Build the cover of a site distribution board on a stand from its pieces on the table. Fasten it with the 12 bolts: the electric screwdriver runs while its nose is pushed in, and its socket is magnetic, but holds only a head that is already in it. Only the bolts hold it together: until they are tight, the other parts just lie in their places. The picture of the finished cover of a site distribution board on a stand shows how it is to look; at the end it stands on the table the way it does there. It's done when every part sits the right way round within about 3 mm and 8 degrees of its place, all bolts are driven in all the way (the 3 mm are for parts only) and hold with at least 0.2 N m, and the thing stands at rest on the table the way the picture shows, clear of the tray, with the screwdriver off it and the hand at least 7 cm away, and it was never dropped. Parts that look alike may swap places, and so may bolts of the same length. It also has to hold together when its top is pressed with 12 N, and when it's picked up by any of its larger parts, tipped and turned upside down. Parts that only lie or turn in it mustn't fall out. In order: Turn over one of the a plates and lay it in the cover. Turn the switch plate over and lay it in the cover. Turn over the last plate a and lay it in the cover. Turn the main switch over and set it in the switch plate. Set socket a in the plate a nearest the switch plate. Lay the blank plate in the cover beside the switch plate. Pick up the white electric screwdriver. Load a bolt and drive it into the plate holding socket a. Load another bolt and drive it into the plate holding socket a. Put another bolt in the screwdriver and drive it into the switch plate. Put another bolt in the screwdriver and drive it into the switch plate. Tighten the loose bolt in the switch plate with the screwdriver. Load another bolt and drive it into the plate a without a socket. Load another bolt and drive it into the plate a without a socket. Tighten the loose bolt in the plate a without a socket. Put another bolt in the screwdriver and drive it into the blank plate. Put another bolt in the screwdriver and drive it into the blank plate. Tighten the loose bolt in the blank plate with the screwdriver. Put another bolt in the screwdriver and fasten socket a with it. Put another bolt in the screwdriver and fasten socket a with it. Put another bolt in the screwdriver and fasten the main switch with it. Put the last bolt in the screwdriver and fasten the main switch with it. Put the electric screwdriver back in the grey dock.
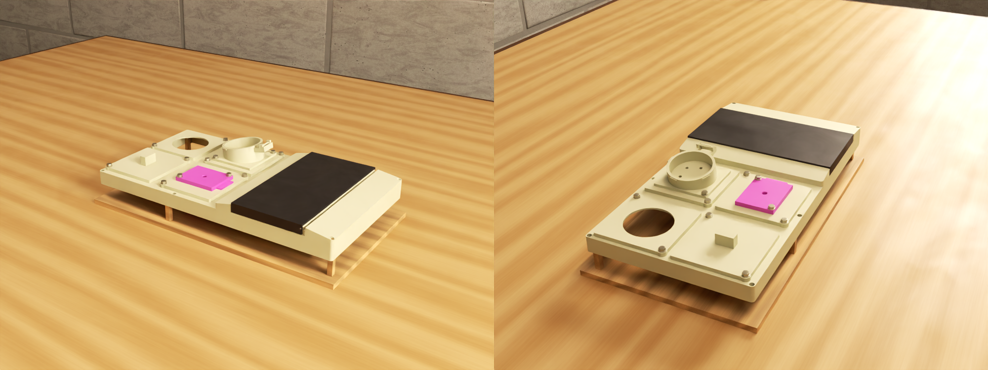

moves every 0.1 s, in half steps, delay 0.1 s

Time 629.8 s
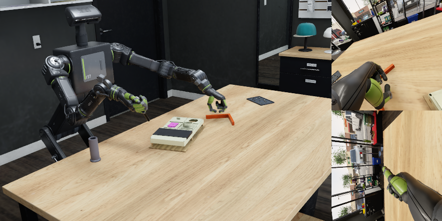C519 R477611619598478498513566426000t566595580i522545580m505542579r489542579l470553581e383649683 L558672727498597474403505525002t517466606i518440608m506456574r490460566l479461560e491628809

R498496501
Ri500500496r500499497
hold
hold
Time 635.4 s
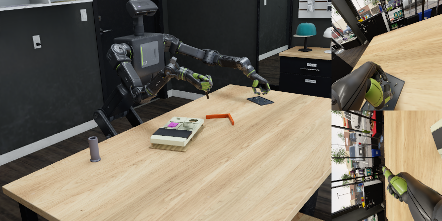C519 R552611689598478497513567427000t566595580i521544580m505541578r489541578l470552580e458649754 L632672797497596474403504526002t517466606i518440608m506456574r490460566l479461560e566628880

hold
hold
hold
hold
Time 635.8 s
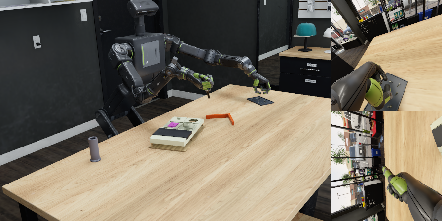C519 R552611690598478497513567427000t566595580i521544580m505541578r489541578l470552580e458649754 L633672798498597474403505526002t517466606i518440608m506456574r490460566l479461560e566628881

hold
hold
hold
hold
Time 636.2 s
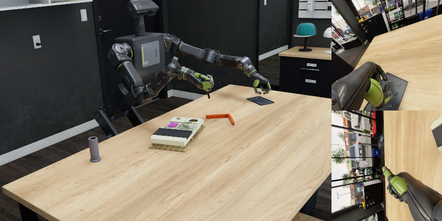C519 R552611690598478497513567427000t566595580i521544580m505541578r489541578l470552580e458649754 L633672798498597474403504525002t517466606i518440608m506456574r490460566l479461560e566628881

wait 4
Ri500500498m500501498r500500498l500499498
hold
Ri500500497
Rl500499498
Ri501500495m500500494r500499497l500499499
hold
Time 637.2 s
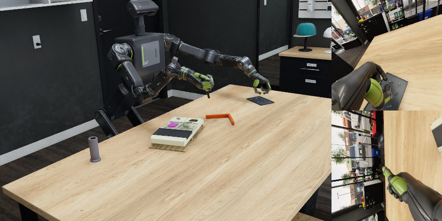C519 R552611690598478497513567427000t566595580i521544580m505542579r489541578l470551579e458649754 L633672798498597474403504525002t517466606i518440608m506456574r490460566l479461560e566628881

hold
Rr500500497
Ri500500496
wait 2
L496502498
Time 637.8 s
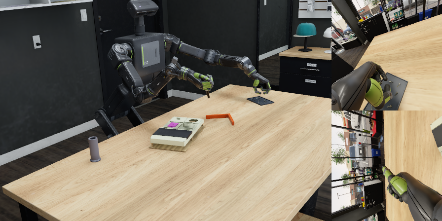C519 R552611690598478497513567427000t566595580i522544579m505541578r489540578l470551579e458649754 L633672798498597474403504525002t517466606i518440608m506456574r490460566l479461560e566628881

L494508494
L492512491
L493514488
L493514488
